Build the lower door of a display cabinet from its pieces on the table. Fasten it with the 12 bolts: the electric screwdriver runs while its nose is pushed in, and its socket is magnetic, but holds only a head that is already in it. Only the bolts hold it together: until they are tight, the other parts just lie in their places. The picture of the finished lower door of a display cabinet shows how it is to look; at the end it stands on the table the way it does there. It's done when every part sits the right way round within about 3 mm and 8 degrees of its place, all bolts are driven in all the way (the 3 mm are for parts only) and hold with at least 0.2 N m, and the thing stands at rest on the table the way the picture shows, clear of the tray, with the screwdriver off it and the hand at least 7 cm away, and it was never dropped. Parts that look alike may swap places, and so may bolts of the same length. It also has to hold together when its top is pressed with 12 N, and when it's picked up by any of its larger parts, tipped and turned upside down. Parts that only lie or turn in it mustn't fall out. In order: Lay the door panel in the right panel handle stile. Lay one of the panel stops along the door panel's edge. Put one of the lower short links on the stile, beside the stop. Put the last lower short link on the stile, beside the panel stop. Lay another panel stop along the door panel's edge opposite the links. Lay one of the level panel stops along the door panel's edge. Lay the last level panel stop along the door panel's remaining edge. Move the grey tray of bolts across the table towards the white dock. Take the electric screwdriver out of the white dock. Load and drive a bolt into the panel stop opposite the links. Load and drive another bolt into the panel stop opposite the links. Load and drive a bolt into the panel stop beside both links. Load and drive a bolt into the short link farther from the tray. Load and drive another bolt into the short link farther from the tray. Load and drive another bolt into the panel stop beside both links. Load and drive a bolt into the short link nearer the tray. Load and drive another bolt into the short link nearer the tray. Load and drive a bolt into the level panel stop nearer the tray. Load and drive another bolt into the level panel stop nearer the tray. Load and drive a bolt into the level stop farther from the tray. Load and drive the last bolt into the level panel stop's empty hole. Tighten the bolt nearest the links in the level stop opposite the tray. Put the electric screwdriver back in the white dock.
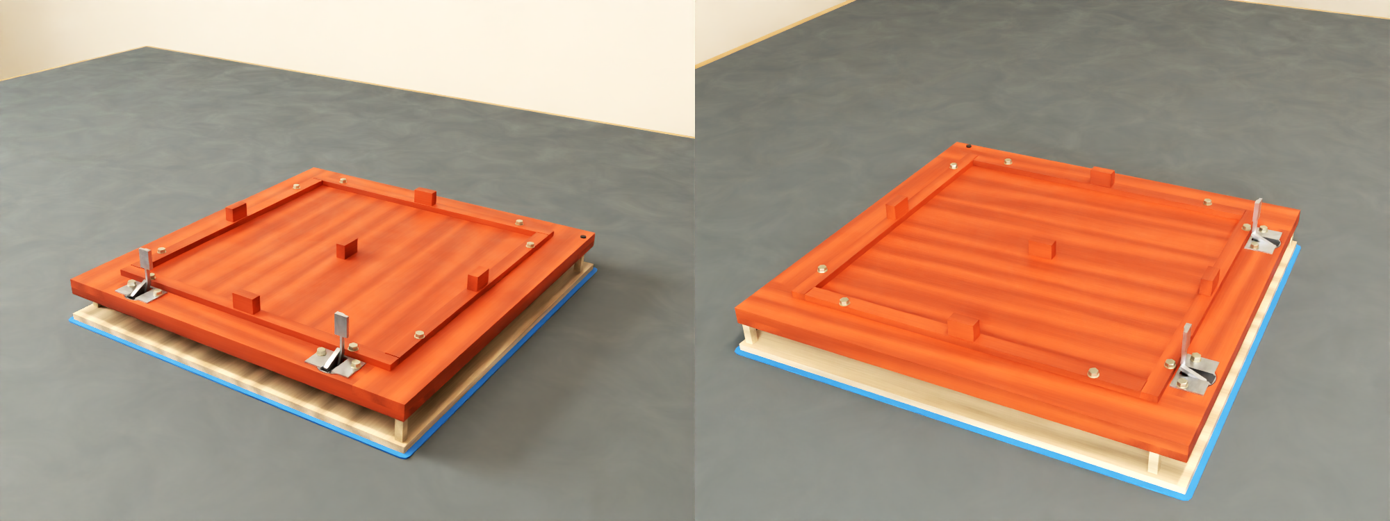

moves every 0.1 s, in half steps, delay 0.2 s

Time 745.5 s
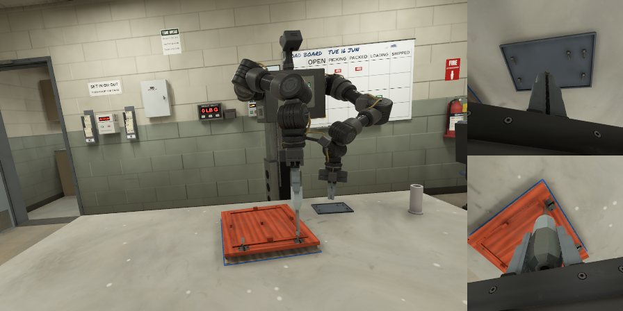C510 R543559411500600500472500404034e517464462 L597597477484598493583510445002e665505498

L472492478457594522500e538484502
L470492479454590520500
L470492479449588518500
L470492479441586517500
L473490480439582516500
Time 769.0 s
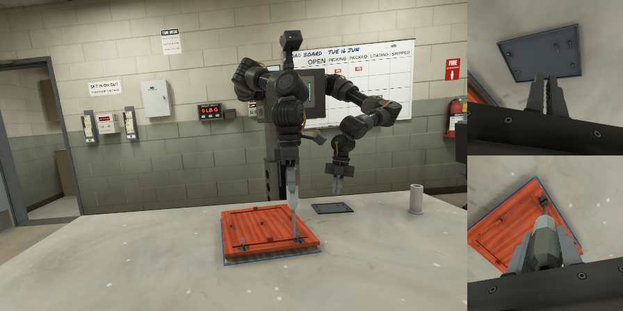C510 R539556407500600500472500404034e517463462 L605592477487599494593511466006e669507499

L511524510507458488500
L507524506503476492500
L504522503
L501514502
L498506501500500500500
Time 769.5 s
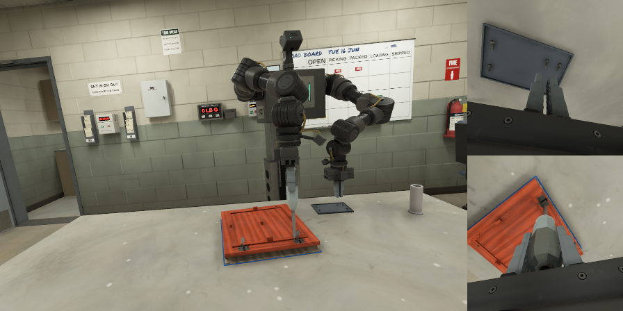C510 R539557407500600500472500404034e517463462 L608598480500600500600500507006e662507498

hold
hold
hold
hold
hold
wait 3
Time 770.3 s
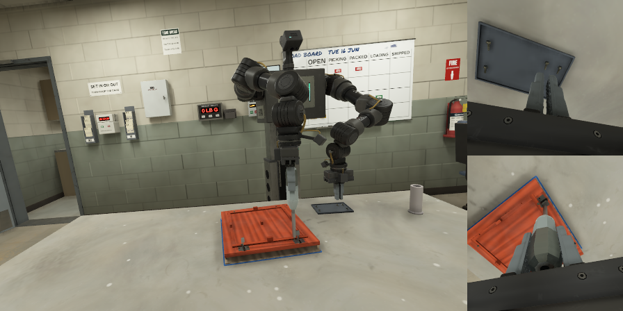C510 R539557407500600500472500404034e517463462 L608599480500600500600500507006e661508498

hold
R501496502
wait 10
R501500502
hold
R498502501
R498502501
hold
R501500502
R501500502
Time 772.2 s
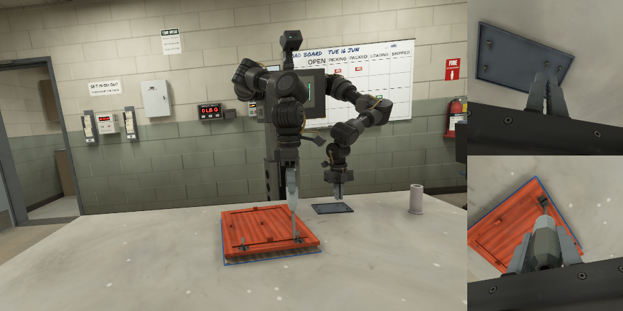C510 R539558407500600500472500404034e517464462 L608599480500600500600500507006e661508498

R501502502
hold
R501500502
R501500502
R501502502
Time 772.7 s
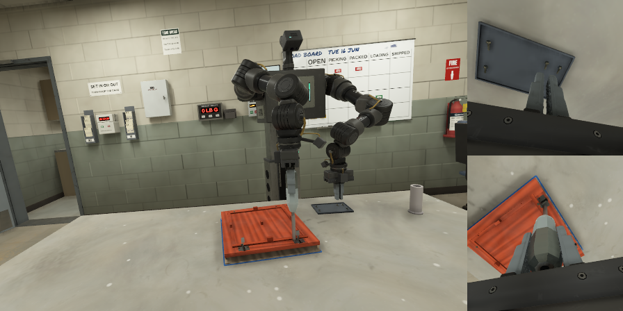C510 R539559408500600500472500404034e517465462 L608599480500600500600500507006e661508498

R501496502
hold
hold
R500498500
hold
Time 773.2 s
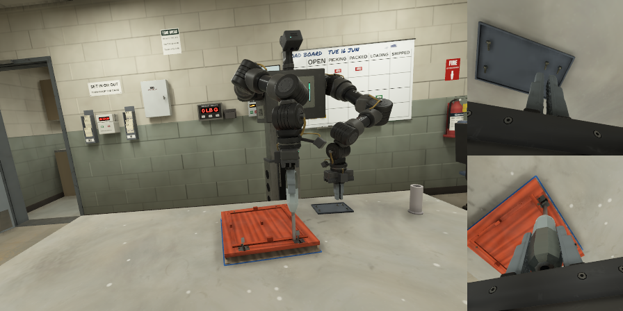C510 R539559408500600500472500404034e517465462 L608599480500600500600500507006e661508498

hold
hold
hold
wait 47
R500500500 L500506500
R500504500 L500512500
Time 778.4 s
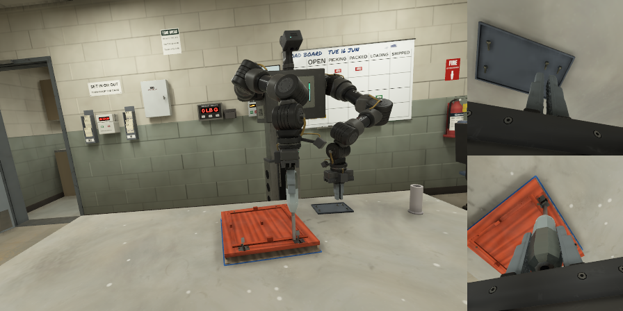C510 R539559408500600500472500404034e517465462 L608599480500600500600500507006e661508498

R500506500 L501524502
L501532502
R500508500 L501532502
L502526499
L502518499
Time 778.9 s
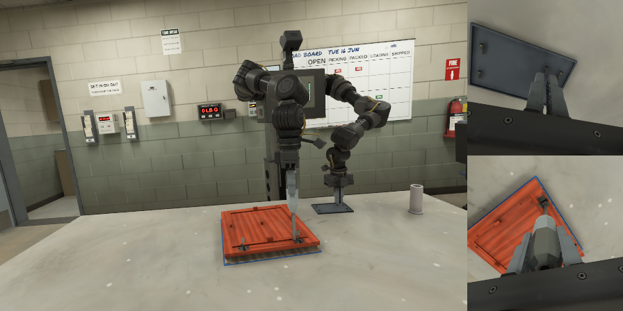C510 R539559407500600500472500404034e518466462 L608604480500600500600500507006e660510499

L500512500
L500506500
L500502500500500500497
R498508501
hold
